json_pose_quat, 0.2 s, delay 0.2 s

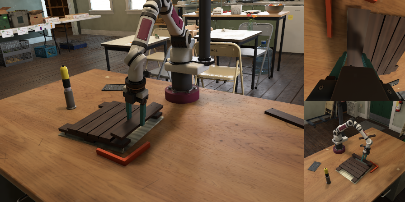R 414 63 71, -12 -21 -97, 12 -97 20, 47. Camera 1049 673 506, -71 -59 -38, -62 78 -7
{"arm": {"position": [0.414, 0.063, 0.071], "rotation": [0.102, 0.991, 0.053, -0.064], "gripper": 0.047}}

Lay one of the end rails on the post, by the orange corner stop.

{"arm": {"position": [0.415, 0.061, 0.057], "rotation": [0.106, 0.991, 0.059, -0.063], "gripper": 0.037}}
